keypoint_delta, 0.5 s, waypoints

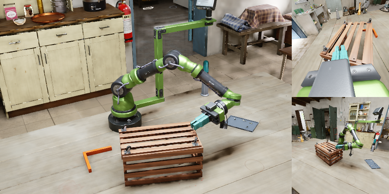R 166 796 1273, -81 24 -53, -54 1 84, 6. Camera 981, -2 46 89, 100 4 0

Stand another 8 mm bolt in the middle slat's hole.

R501511501497499506504499495
